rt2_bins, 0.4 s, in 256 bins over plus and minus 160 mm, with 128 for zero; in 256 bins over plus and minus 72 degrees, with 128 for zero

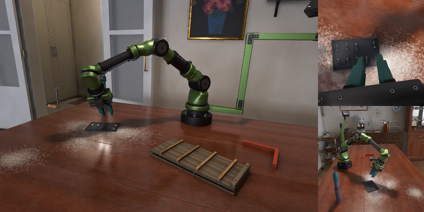R 297 -373 87, -50 0 -87, -37 91 21, 28. Camera 1030 119 371, -91 -30 -27, -32 95 3

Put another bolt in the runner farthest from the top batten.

0 108 81 104 105 141 118 180
